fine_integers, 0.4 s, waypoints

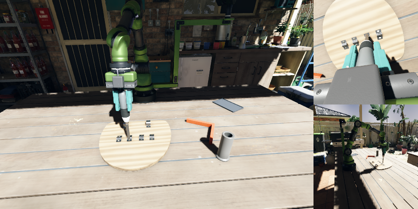R 443 -61 175, 16 -2 -99, -13 -99 0, 32. Camera 906 29 422, -88 5 -47, 7 100 -2
44346,-6075,17491,31122,-2052,2586,3182

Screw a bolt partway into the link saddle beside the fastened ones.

44174,-6036,17235,31121,-2051,2587,42
